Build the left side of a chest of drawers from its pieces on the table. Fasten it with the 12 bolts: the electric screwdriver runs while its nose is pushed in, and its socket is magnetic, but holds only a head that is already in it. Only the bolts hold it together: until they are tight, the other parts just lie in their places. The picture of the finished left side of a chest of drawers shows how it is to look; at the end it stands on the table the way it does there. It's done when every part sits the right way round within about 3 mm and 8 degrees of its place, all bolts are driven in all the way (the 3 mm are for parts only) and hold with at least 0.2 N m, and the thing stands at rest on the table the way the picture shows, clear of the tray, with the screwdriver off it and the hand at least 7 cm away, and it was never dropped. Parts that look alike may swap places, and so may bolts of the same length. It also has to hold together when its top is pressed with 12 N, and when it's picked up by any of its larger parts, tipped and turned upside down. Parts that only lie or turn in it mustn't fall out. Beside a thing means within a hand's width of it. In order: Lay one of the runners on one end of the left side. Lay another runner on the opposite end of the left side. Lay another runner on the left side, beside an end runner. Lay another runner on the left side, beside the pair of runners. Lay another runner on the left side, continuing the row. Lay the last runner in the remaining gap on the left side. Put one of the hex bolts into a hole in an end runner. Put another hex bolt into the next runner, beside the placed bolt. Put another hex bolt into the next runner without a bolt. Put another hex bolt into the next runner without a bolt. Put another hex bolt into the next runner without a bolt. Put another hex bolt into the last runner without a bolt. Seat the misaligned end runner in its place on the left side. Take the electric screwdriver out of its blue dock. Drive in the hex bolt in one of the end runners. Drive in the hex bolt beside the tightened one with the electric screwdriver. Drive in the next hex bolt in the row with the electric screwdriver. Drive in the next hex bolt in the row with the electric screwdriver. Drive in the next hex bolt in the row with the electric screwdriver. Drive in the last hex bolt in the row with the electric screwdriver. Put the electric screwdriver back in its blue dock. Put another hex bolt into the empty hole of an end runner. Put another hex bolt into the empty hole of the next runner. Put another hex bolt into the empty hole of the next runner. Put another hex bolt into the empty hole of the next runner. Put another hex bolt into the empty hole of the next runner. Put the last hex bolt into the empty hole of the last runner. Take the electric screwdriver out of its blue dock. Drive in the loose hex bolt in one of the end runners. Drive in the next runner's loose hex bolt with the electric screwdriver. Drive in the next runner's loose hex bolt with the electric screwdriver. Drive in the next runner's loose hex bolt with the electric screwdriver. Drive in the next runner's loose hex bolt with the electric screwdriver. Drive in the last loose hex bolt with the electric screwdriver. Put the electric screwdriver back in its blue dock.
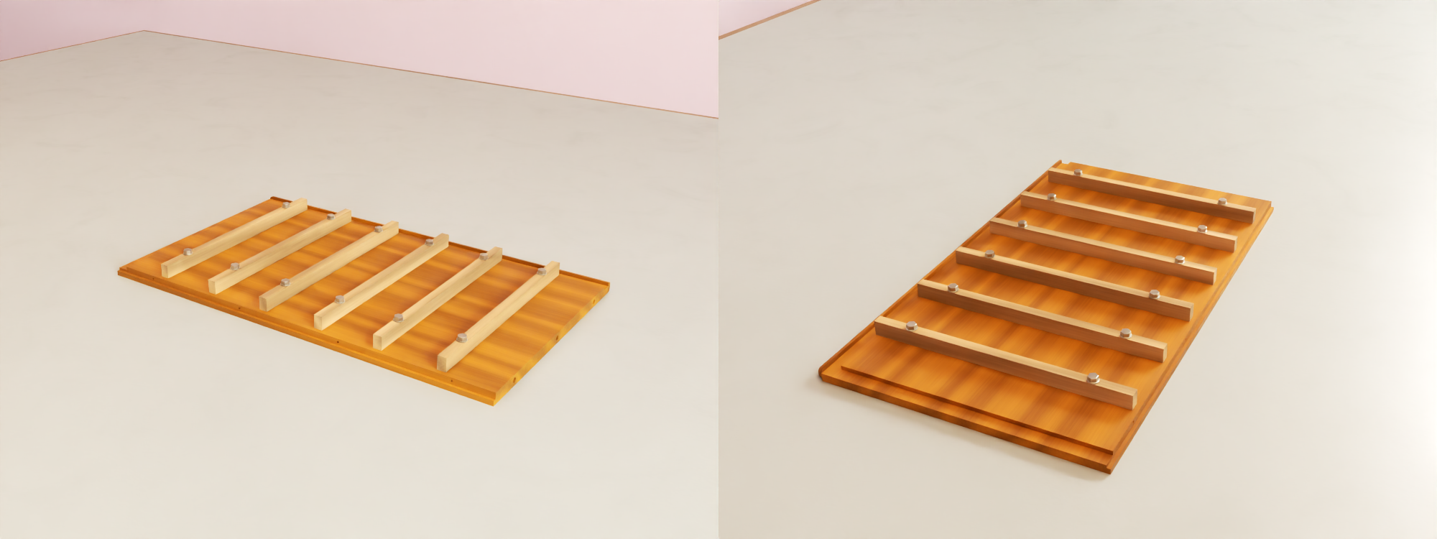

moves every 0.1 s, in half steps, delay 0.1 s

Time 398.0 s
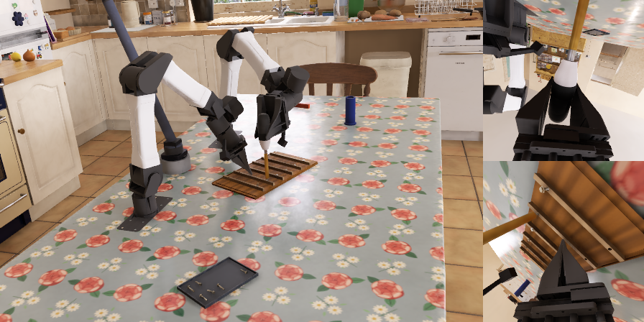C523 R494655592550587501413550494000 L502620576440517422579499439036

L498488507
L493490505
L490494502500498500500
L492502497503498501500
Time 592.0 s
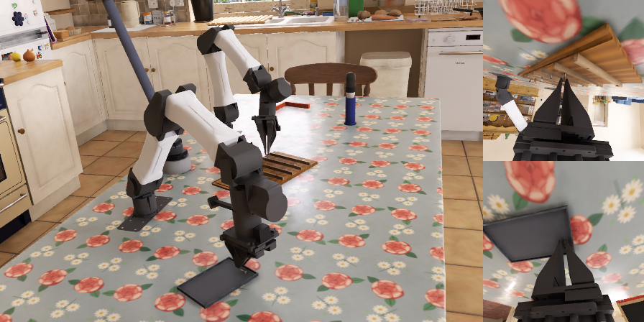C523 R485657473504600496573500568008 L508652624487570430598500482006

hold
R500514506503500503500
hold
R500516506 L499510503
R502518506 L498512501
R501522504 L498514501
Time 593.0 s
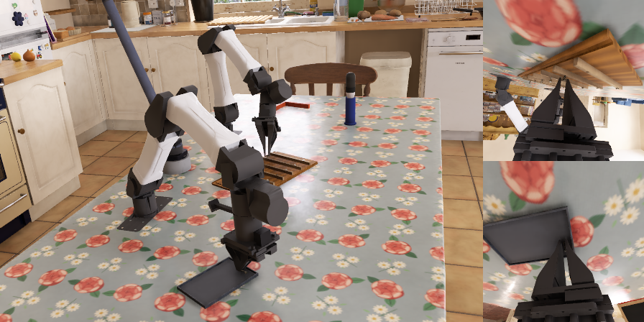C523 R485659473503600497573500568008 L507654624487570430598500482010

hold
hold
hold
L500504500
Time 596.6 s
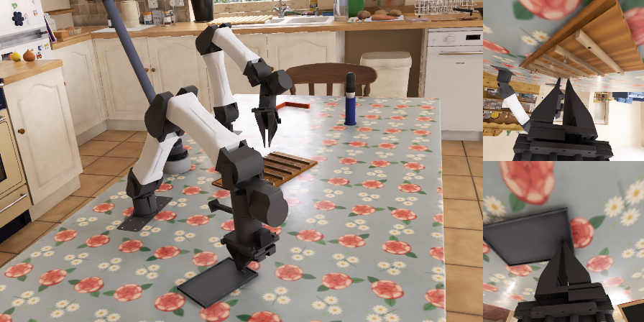C523 R485658474502600497573500568002 L507645621484568428598502480012

R524432518499488487500 L483464412482518526500
R531438540502482482500 L479458403482520531500
R537448561505476479500 L475458403483520533500
R539458577508470477500 L473460403483522534500
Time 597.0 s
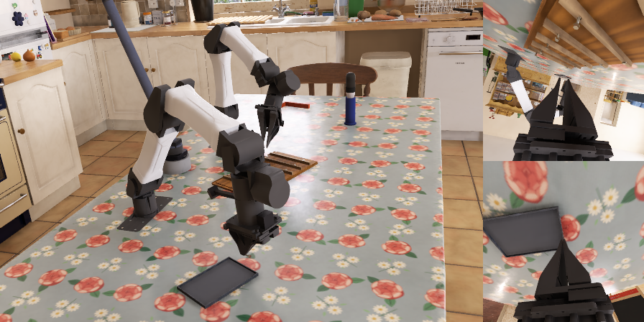C523 R489649480511599499566493575002 L505638604464555425593516468012

R537468584512468476500 L470466413485522534500
R534472586512466476500 L469470416485524534500
R530472587512466476500 L466472419488524535500
R526470589509466475500 L463474422489526537500
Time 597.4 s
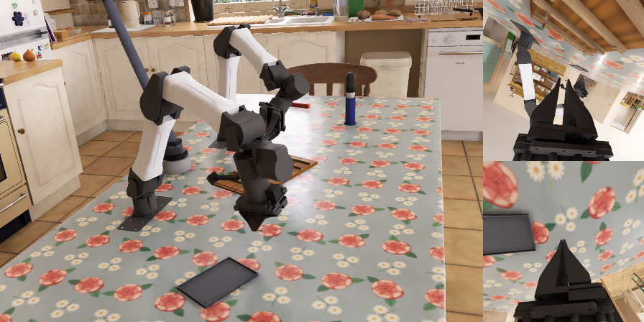C523 R496644495523597510547480586002 L500632589444539427583530452012

R523470590509466475500 L461478427490524534500
R519470591511466474500 L463484433490524530500
R515472593511466474500 L466488440492518523500
R511474593511466474500 L472492446495512515500
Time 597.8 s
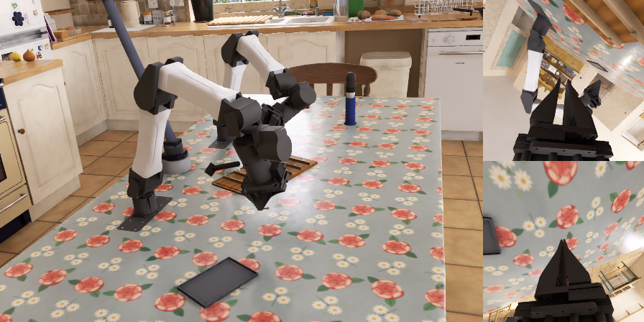C523 R499640511534591522524469592002 L494629577428524435569540439012

R505474595511466474500 L478492459497508510500
R501476594511466474500 L484492470
R495478592511466474500 L488494481
R493480591513466473500 L490496487
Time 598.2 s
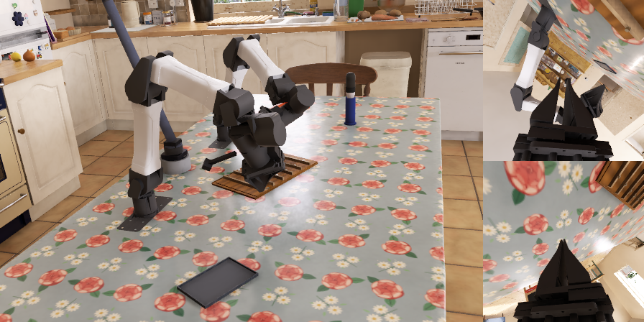C523 R500636528541584536499461592002 L491628572426521437565543437012

R488480591513466473500
R484480590513466473500
R479480588513466473500
R475482585513466473500
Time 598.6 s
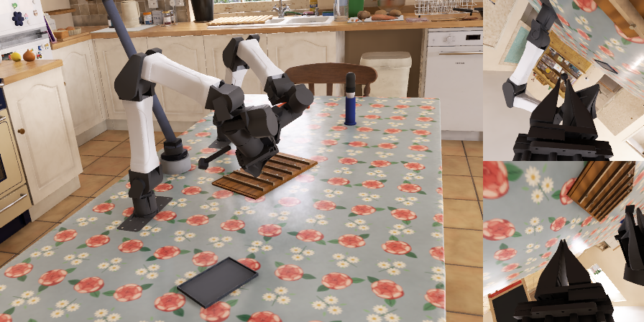C523 R497633544544574552473456586002 L491627572425521437565543437012

R471482585513466473500
R468482583516466474500
R465484580516468474500
R462488573514470475500
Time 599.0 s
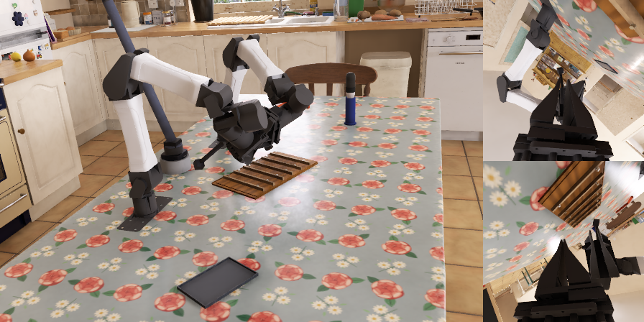C523 R492630559542562566449455574002 L491627572425521437565543437012

R466490561511476479500
R475494544509482484500
R484496530506488489500
R490498519506492493500
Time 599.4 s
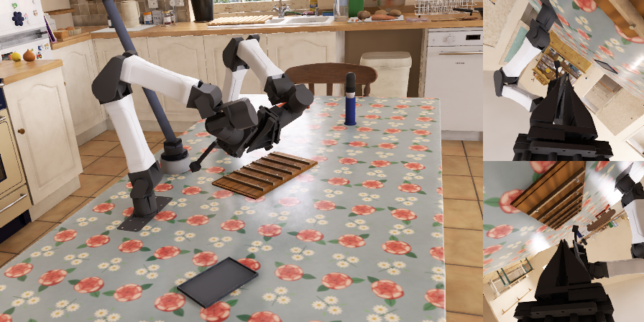C523 R487629568539555574436458565002 L491627572425521437565543437012

hold
hold
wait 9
L496500491
L496500489
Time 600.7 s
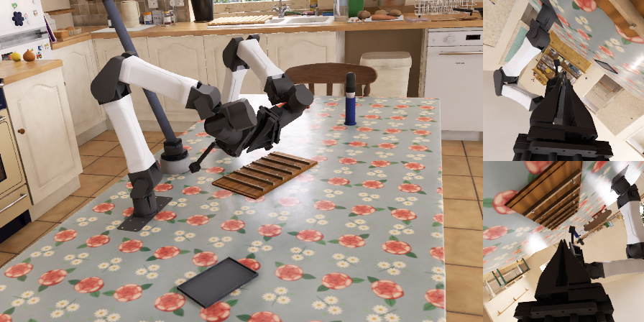C523 R486629568539554575435457563002 L491627572425521437565543437012

L495500487
L494500485
L493498483
L493498481
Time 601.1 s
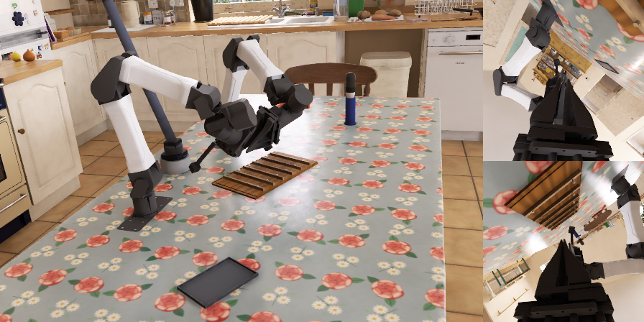C523 R486629568539554575435457563002 L490627570425520437565543437012

L493498483
L496500484
L497504486
hold
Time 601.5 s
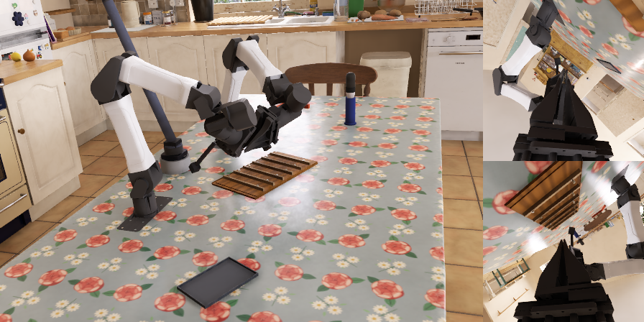C523 R486629568539554575435457563002 L489626569425520437564543436012

hold
hold
hold
L499504492500500500497
R498498505
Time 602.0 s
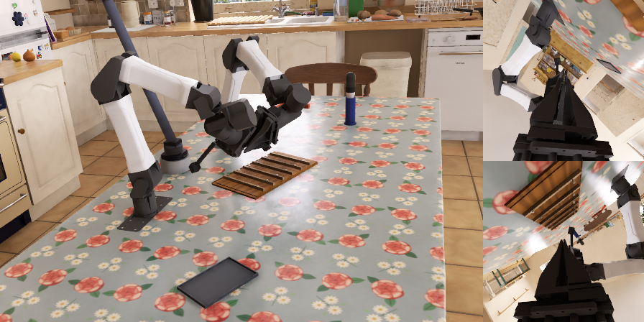C523 R486629568539554575435457563002 L489626569424520437564543436008

L499504492499500498497
hold
hold
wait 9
R498498505501496497514
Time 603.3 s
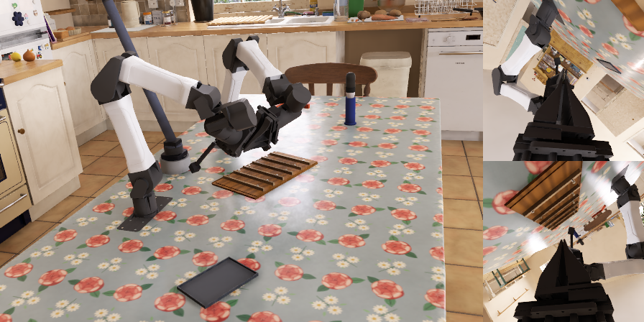C523 R486629568539554575435457563002 L489626569425519437564543436006

R498498505501496497510
R498498505501498497500 L500506494
L508500503499496496500
L520494518500492494500
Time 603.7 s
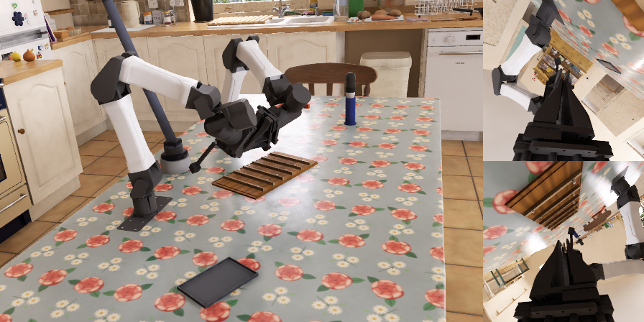C523 R487629568539553575435458563012 L489626569425520437564543436006

L534494538501486487500
L555496553503476480500
R495496498 L567498566503470475500
R491494488502500499500 L567502577507470474500
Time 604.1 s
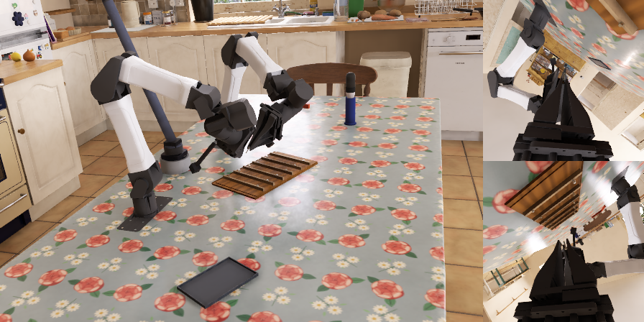C523 R486629568538554575434458563012 L497627576435528429575537446006

R486498482501502502500 L562510587509470473500
R488502475498504507500 L556518594512470471500
R492506484495506515500 L550524601515472473500
R499510498492506523500 L547528604516474474500
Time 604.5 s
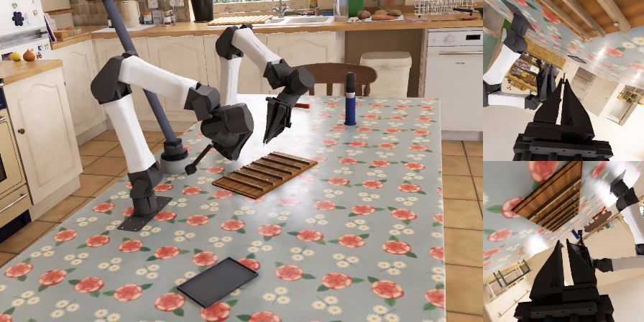C523 R483630565537556574438455564012 L508629591456541420589525463006

R511516511488510530500 L544532612518474476500
R519518521485514534500 L538534618521476477500
R526522528483518534500 L528536620523476476500
R530520531482520531500 L518540622523478476500
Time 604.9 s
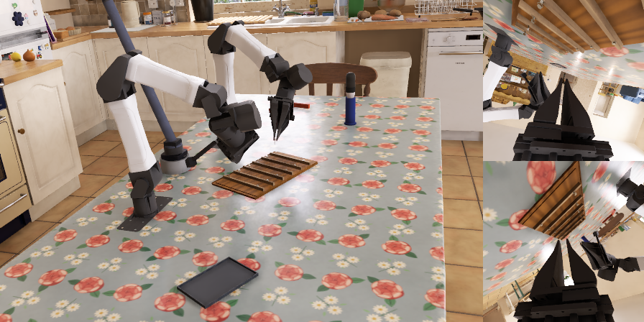C523 R486634568531568567454449573012 L516635611476555420597514481006

R535522534483522528500 L509542621524480478500
R538520537484524524500 L502542615525482482500
R540520540483526522500 L499540595520486486500
R540520542483528517500 L497540568515490488500
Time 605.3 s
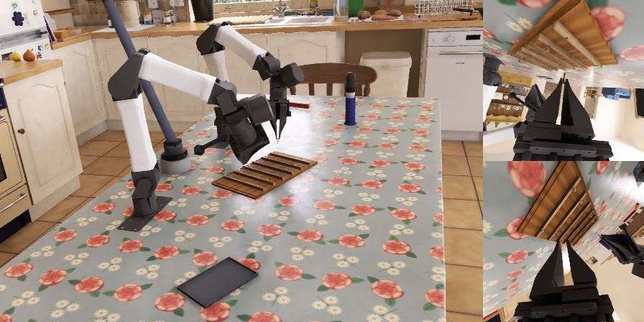C523 R491638575527579556476450583012 L518642630494567426600502494006

R542518546484530515500 L493538537510494494500
R544518551485532512500 L488536513508496499500
R546518557487532510500 L492528501504498500500
R546518562488534507500 L492522497
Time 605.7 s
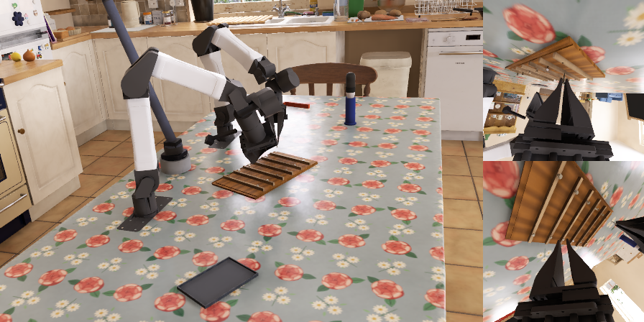C523 R498641584529585543498455589012 L516648634498571429600500497006

R543518567489534504500 L494520496
R544516573493536503500 L495518498
R543514577494536500500 L496516500
R540512581497538497500 L497514499
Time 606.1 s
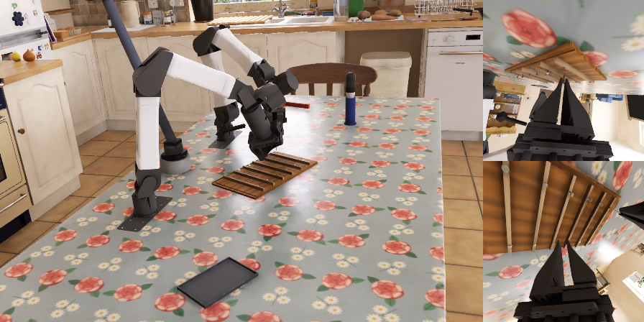C523 R505644597535588532520459589012 L516650634498570429600500497006

R536510580498536494500
R532508576500534494500 L497510499
R526506565502528493500
R521502552502520493500
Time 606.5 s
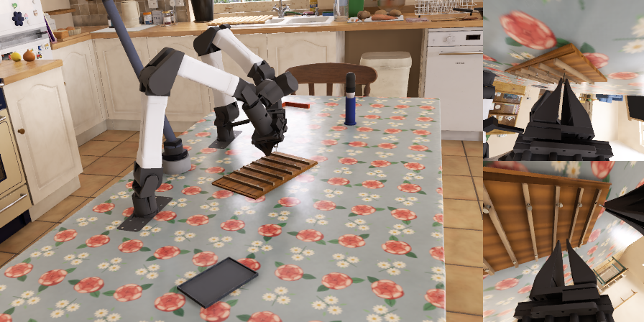C523 R510646610543587524538458583012 L516650633498570429600500497006

R514500535502512495500
R511500523
R510500513501504497500
hold
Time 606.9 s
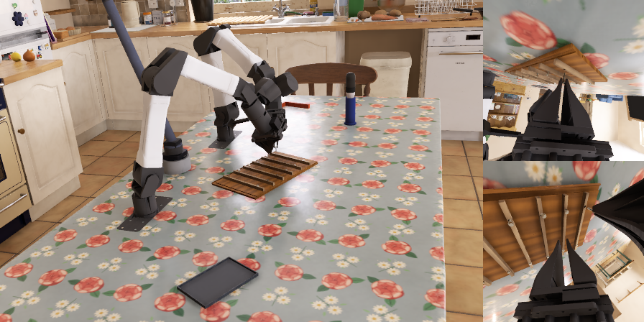C523 R511646614546586522542457580012 L516650633498570429600500497006

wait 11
L498508501
L498510501
L496512501
L496514501
L496514500
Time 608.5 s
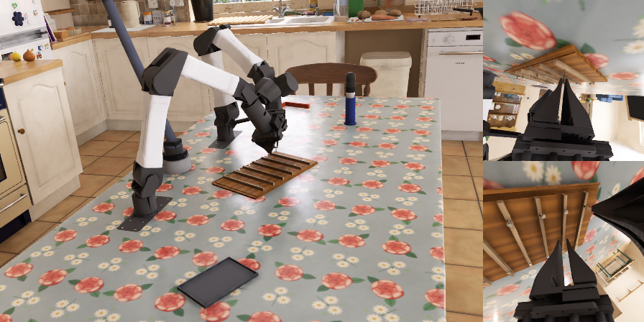C523 R511646614546586522542457580012 L516651633498570429600500497006

L496512500
hold
L496510501
hold
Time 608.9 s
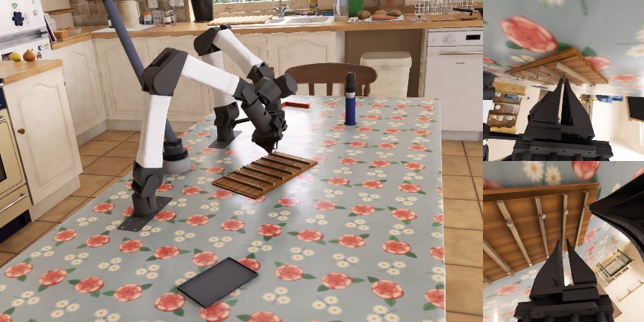C523 R511646614546586522542457580012 L515652633497570429600500497006

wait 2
L501504502
L504494500499500498500
L509482501497500497500
L512470502
L515460505
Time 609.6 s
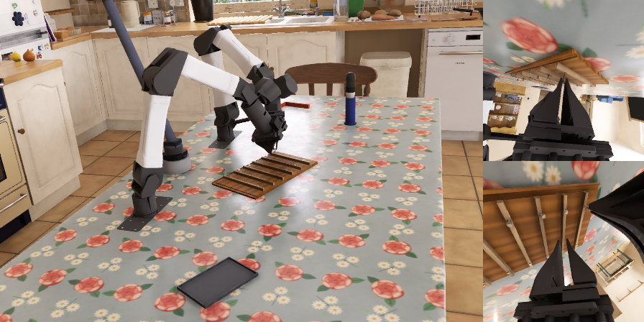C523 R511646614546586522542457580012 L515652633497571429600501496006

L515458505
L511464506
L504484505500500500500
L496504501503500501500
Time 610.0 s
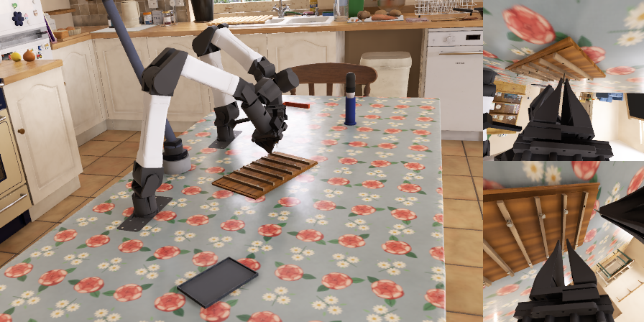C523 R511646614546586522542457580012 L517646635498570429600500497006

L495514498503500501500
L495520498
L490524497
L490524497
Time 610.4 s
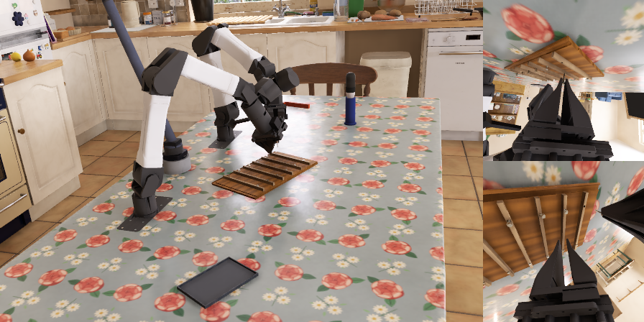C523 R511646614546586522542457580012 L517648634499570429600499497006

L493520498
L495516498
L495512498
L497510497
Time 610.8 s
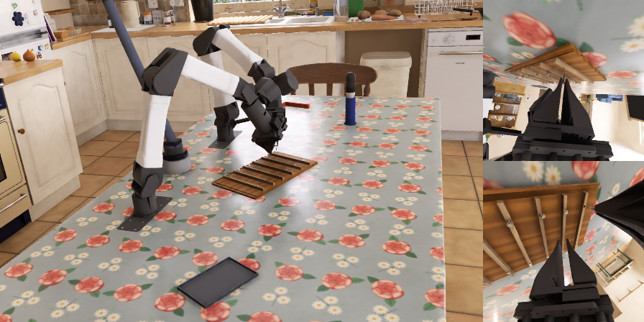C523 R511646614546586522542457580012 L516650634498571429600500497006

L497510499
hold
L496510501
hold
